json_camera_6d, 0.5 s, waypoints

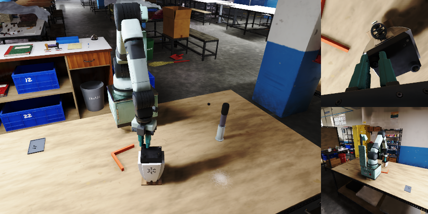R -69 160 936, -1 86 51, 95 17 -25, 20. Camera 797, 1 -86 -52
{"arm": {"position": [-0.069, 0.160, 0.936], "rotation": [0.303, -0.487, 0.819, 0.953, 0.166, -0.254], "gripper": 0.020}}

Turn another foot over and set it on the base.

{"arm": {"position": [-0.069, 0.167, 0.940], "rotation": [0.303, -0.487, 0.819, 0.953, 0.165, -0.254], "gripper": 0.019}}
